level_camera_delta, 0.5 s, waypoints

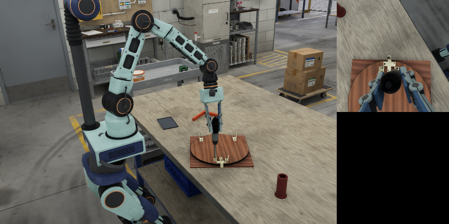R 173 686 1309, 7 95 -30, -98 0 -22, 30. Base. Camera 1635, -3 41 91, 100 6 0

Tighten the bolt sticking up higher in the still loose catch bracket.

R500505501500500500485 B500500500
